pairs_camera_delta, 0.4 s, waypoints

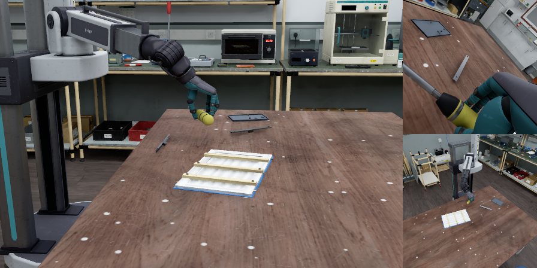R 6 -64 1443, 1 96 26, 94 -10 33, 27, tips 16 23 122, 22 65 123, 5 65 123, -12 65 120, -27 61 108. Base. Camera 1165, 0 -97 -26

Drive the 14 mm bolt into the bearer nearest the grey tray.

position x=+0 y=-1 z=+0 rotation rx=+0.1 ry=+0.0 rz=+0.0 grip=-15 thumb thumb_x=+1 thumb_y=+39 thumb_z=-18 index index_x=-2 index_y=-21 index_z=-6 middle middle_x=+0 middle_y=-15 middle_z=-7 ring ring_x=+1 ring_y=-5 ring_z=-1 little little_x=-1 little_y=-1 little_z=+0 | base forward=+3 left=-71 turn_left=+0.0
